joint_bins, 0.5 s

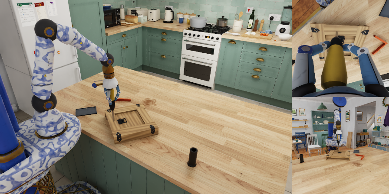R joints 11 8 -9 123 4 46 -51, 403 -112 224, 5 1 -100, 87 48 5, 27, tips 0 -36 146, 13 6 145, -14 5 146. Torso joints 533. Base. Camera -382 -933 868, 70 51 -49, 59 -81 0

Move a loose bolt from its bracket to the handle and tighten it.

102 154 158 91 116 137 213 23 128 128 128 128 127 128 128 128 128 128 128 128 128
